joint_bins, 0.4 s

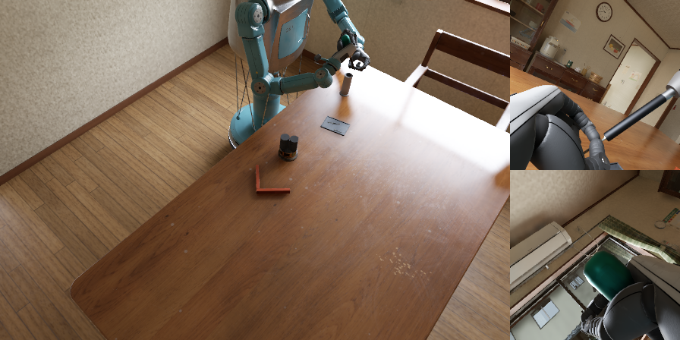R joints 27 9 -23 103 129 -52 3, 410 13 1093, -56 74 38, 82 42 39, 0, tips 11 39 123, 18 44 122, 6 42 75. L joints 17 37 -35 115 73 -14 36, 467 43 904, 6 -97 -22, -98 -2 -18, 0, tips 18 -40 106, 19 -53 107, 7 -45 63. Torso joints 252. Base. Camera 1078 -1361 2031, -40 47 -79, 75 66 1

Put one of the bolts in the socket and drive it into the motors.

128 128 128 128 128 128 128 0 128 128 128 128 128 128 128 128 128 89 86 156 135 65 138 135 1 128 128 128 128 128 128 128 128 128 128 128 128 128
